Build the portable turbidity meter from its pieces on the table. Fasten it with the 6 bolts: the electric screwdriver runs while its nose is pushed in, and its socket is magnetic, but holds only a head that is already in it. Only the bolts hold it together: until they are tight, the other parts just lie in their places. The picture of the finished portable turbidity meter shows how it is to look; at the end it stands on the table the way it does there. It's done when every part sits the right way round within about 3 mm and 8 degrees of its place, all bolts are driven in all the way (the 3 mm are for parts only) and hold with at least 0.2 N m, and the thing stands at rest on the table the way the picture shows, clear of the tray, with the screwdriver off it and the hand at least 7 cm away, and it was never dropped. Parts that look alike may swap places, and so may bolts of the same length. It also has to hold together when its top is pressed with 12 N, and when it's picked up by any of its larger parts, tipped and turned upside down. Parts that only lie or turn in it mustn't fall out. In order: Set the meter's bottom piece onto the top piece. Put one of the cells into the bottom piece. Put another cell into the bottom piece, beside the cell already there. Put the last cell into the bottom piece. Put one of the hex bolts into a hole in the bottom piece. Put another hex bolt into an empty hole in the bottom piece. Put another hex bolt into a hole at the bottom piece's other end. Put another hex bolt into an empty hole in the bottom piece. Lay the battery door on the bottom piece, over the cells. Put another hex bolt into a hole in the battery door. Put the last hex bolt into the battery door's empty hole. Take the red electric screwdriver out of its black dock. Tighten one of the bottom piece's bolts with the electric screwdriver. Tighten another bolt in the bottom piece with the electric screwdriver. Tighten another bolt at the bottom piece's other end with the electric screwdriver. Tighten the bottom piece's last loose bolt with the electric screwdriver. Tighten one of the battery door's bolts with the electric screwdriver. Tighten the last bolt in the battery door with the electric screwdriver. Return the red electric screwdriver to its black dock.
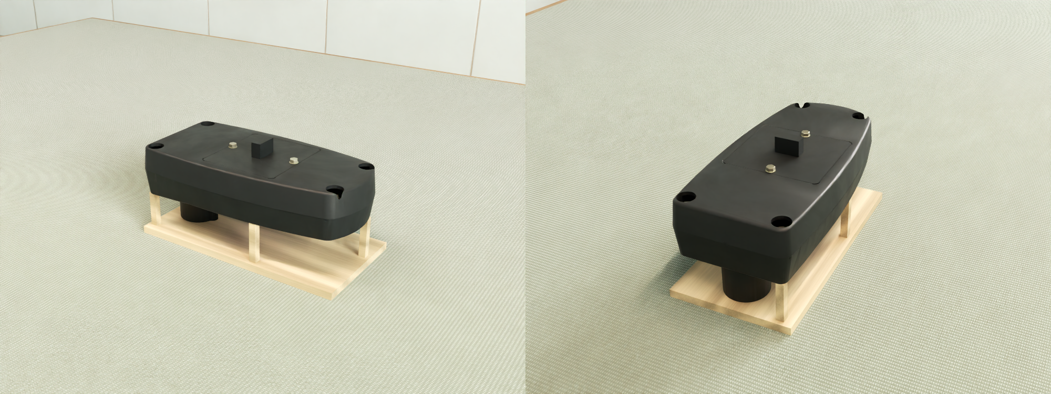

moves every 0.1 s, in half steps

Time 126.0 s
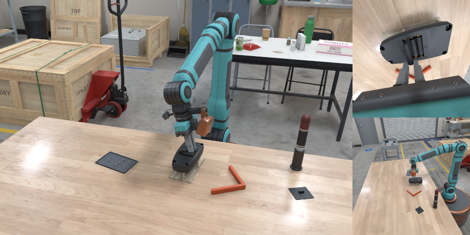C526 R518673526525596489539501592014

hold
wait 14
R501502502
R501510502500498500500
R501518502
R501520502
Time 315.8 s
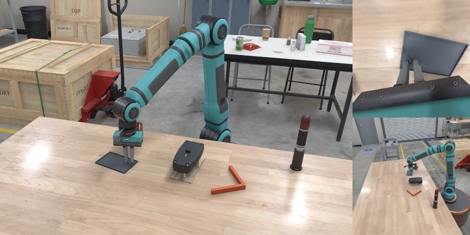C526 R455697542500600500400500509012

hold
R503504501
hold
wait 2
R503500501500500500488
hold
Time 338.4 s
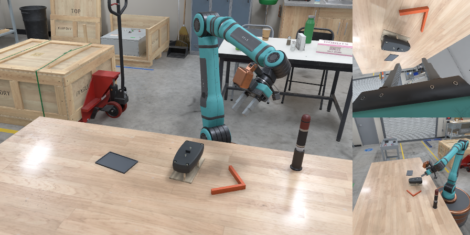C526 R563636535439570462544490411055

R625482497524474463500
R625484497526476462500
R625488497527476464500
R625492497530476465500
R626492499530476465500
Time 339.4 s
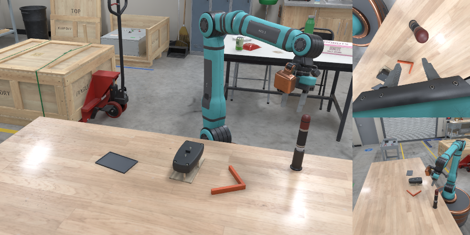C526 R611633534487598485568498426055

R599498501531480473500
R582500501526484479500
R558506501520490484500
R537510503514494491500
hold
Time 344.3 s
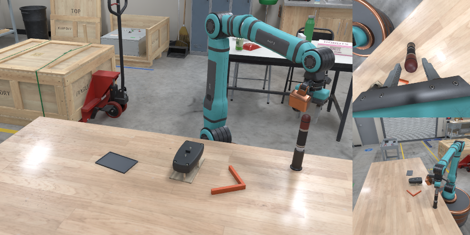C526 R625646534500600500574500433055

R499570503
R499556503500500500500
R498544501
R499530503
R499520503
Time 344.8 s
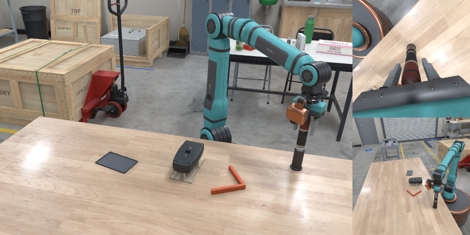C526 R625657534500600500574500433055

R499510503
R499504503500500500460
R499500503500500500460
R499498503500500500460
R499498503500500500467
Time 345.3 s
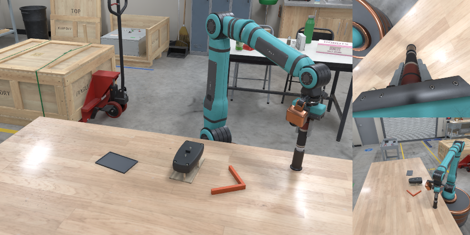C526 R625659534500600500574500433033

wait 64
R499490503
R499468503
R498438501
R498400501
R492382501
R472382506
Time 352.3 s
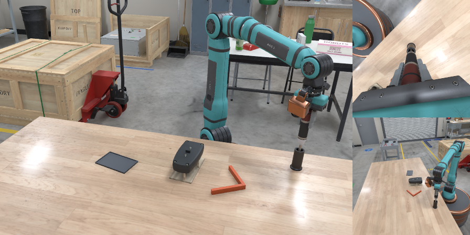C526 R625647534500600500574500433033

R445400512
R412430516
R381458520
R371478521
R365488522
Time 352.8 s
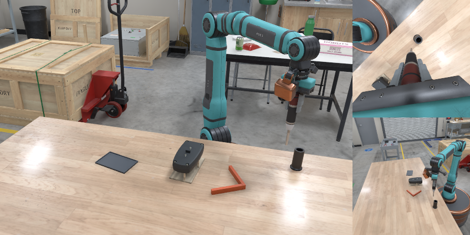C526 R609634536501600500574500433033

R362492520
R360494519
R359494522
R359494522
R361496523
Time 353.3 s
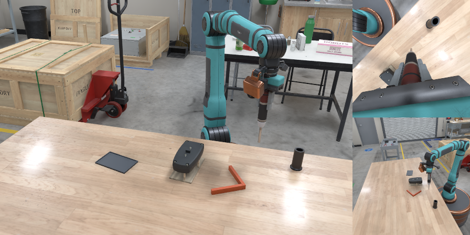C526 R582633540501600500574500433033

R361498523
R360500521
R360502521
R360504521
R360504521
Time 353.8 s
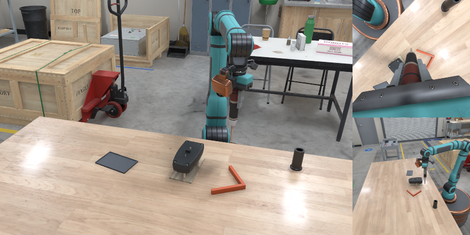C526 R555634543501600500574499433033

R364504520
R374506518
R395508517
R418508514
R444512511
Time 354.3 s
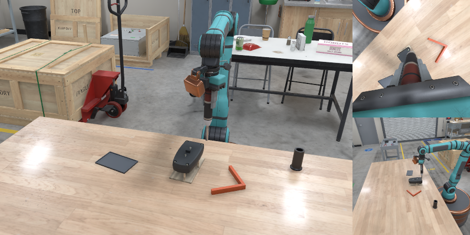C526 R532636546501600500574500433033

R464512507
hold
hold
hold
hold
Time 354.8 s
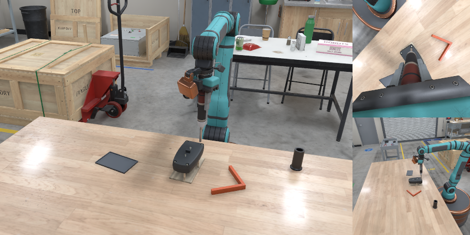C526 R527638547500600500574500433033

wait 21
R503500503
R508504503
R510506503
R510506505
R508506505
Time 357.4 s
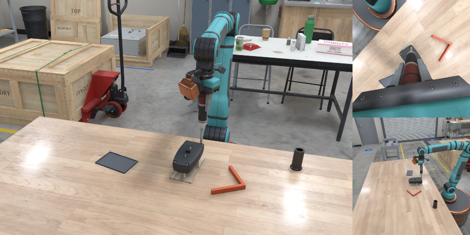C526 R529639547500600500574500433033

R507508506
R504508505
R501506504
R501504504
R501502504
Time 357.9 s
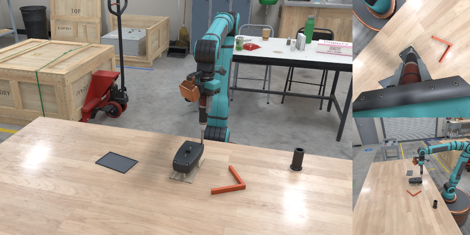C526 R529641547500600500574500433033

hold
R501500502
R501502502
R501504502
R501506502
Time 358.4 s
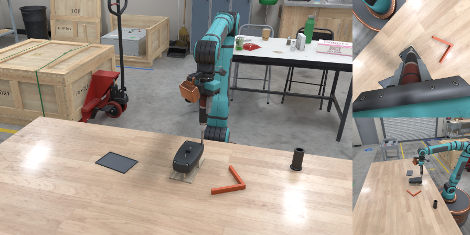C526 R529642548500600500574500433033

R501508502
R500510500
R500510500
R500510500
R501508502
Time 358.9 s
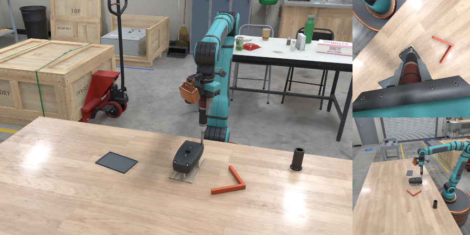C526 R529643547500600501574500433033

R501508502
hold
hold
R501508502
R501508502
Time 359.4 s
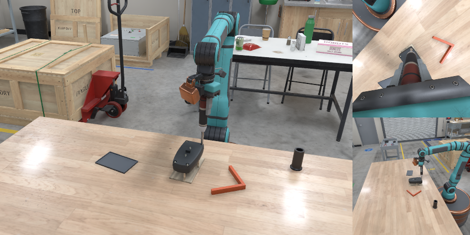C526 R529643548500600500574500433033

hold
R501510502
hold
hold
R501510502
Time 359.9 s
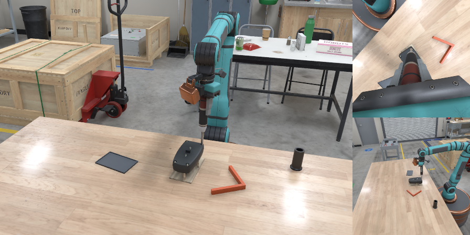C526 R529643548500600500574500433033

hold
R501512502
hold
hold
R501512502
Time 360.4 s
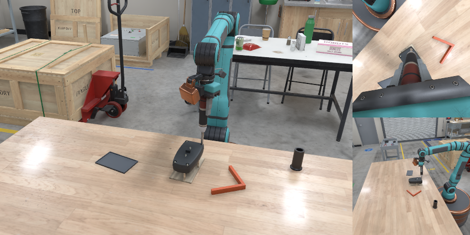C526 R529644548500600500574500433033

R501514502
hold
hold
R500514500
hold
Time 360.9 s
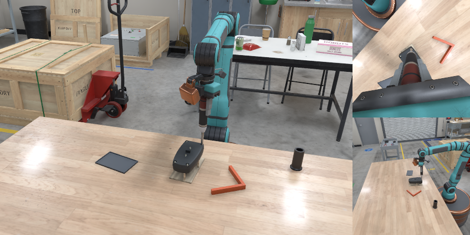C526 R529644548500600500574500433033

R500516500
hold
R501514502
hold
hold
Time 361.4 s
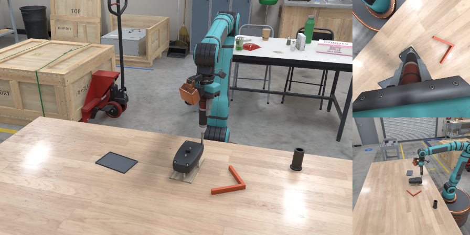C526 R529644548500600500574500433033

hold
hold
hold
hold
hold
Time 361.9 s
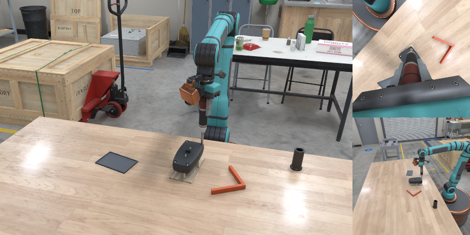C526 R529644548500600500575500433033

hold
hold
hold
hold
hold
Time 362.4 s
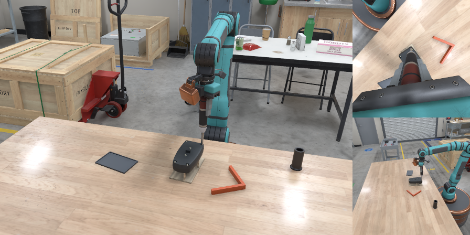C526 R529644548500600500574500433033

hold
hold
R500510504497500499500
R492502514491500493500
R483494524484500487500
R472492528481500479500
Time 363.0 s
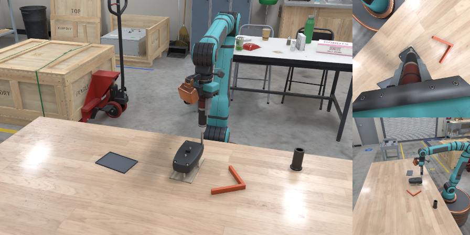C526 R528644549503600497574495433033

R466492524484500474500
R464496514492498473500
R468496499501498476500
R476494481518498485500
R485496465529496491500
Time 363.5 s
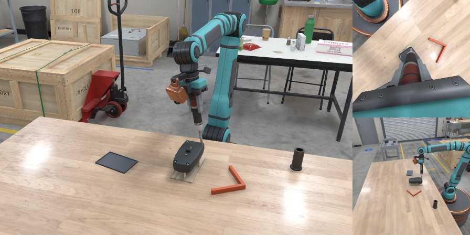C526 R522643551520598493573481434033

R497496454535496502500
R510496449536496510500
R525496452529498521500
R538496460525498527500
R547496471519496533500
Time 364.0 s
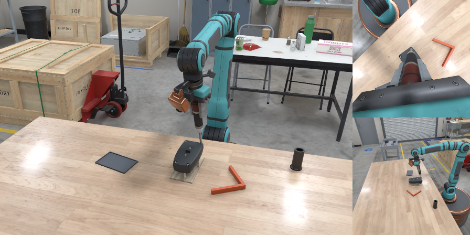C526 R524643542513598517575502434033

R554498484510496537500
R555496498498496539500
R554496512488496537500
R548498525478496532500
R538498533473496525500
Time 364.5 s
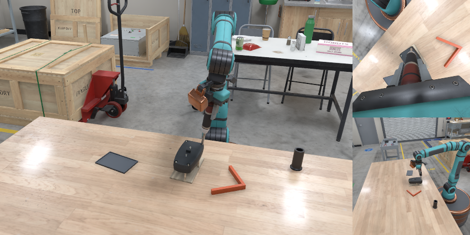C526 R534643541487598517573521435033

R520494535473498513500
R503492531478498498500
R487490522485500489500
R480488514491500482500
R476486511495500481500
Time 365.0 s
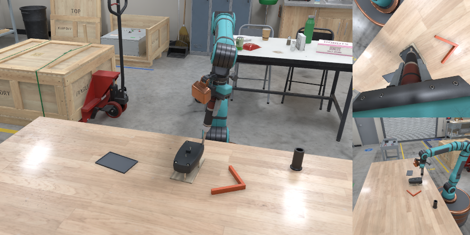C526 R535643546486599503574512434033

R474484510497500480500
R474482510495500481500
R475482507495500482500
hold
R491490504498500494500
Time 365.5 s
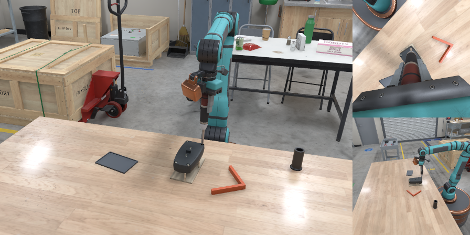C526 R530640547499600500575501433033

hold
hold
hold
hold
hold
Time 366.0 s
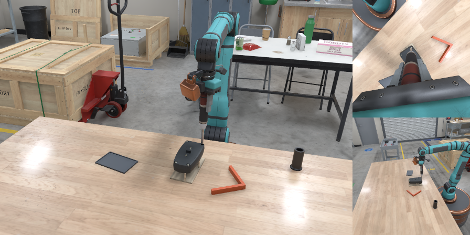C526 R529640548499600500575500433033

hold
hold
hold
hold
hold
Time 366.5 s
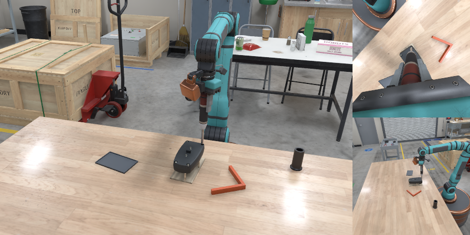C526 R529640548499600500575500433033

hold
hold
hold
hold
hold
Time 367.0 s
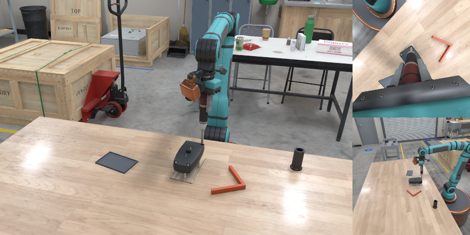C526 R529640548499600500575500433033

hold
hold
hold
hold
hold
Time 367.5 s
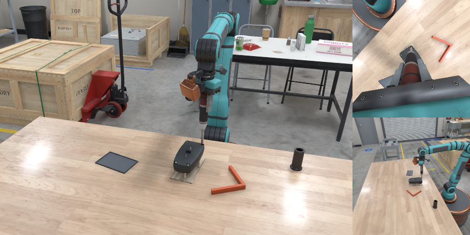C526 R529640548499600500575500433033

hold
hold
hold
hold
hold
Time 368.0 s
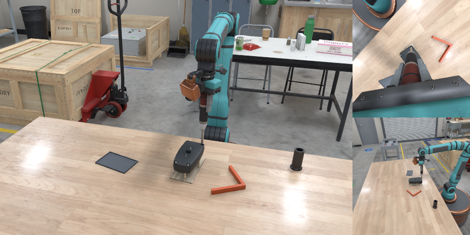C526 R529640548499600500575500433033

hold
hold
hold
hold
hold
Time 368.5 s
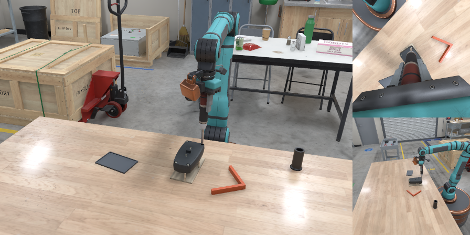C526 R529640548499600500575500433033

hold
hold
hold
hold
hold
